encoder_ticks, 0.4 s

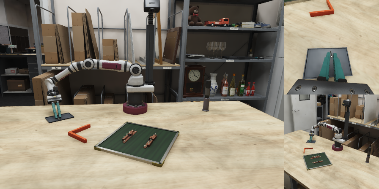R joints 93 78 44 5 99 19, 113 -484 778, 59 28 -75, 42 -91 0, 10. Camera 1264 -126 1212, -96 13 -25, 13 99 2
3109,2933,2552,2107,3172,2262,10

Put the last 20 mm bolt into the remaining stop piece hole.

3109,2933,2553,2108,3171,2262,0
